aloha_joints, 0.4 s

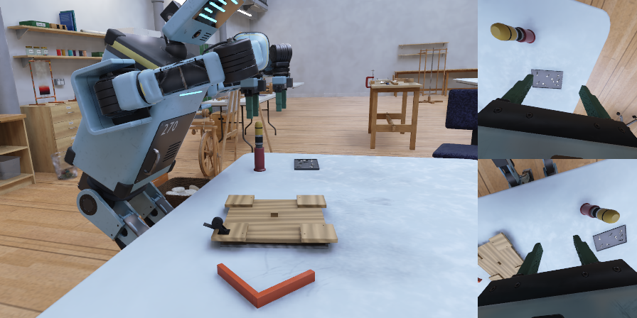R joints 133 -4 -81 98 -76 96 -76, 349 104 235, -1 -1 -100, 2 100 -1, 60. L joints 121 73 -69 123 102 -108 52, 400 354 231, 0 0 -100, 0 100 0, 90. Torso joints 357. Base. Camera 675 -1078 385, -30 92 -24, 95 30 -4
[2.109, 1.275, -1.199, 2.139, 1.783, -1.884, 0.899, 0.82, 2.326, -0.073, -1.419, 1.709, -1.329, 1.673, -1.318, 0.55, 0.357, 0.000, 0.000, 0.000]

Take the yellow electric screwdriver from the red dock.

[2.109, 1.276, -1.199, 2.141, 1.784, -1.884, 0.901, 0.82, 2.323, -0.070, -1.416, 1.714, -1.329, 1.669, -1.320, 0.55, 0.357, -0.009, 0.062, 0.001]
